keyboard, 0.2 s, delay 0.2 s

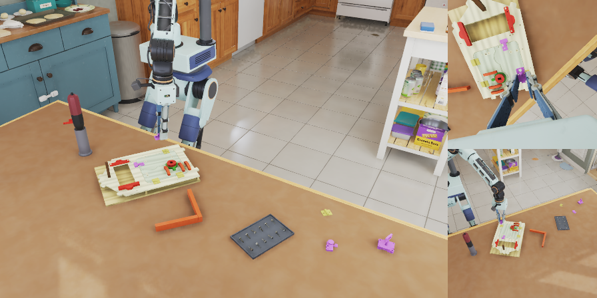R -207 662 1134, -9 100 -2, -42 -1 91, 20. Base. Camera 773, 0 54 84, 100 0 0

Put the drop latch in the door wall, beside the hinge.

> d6 f16 s2 x6
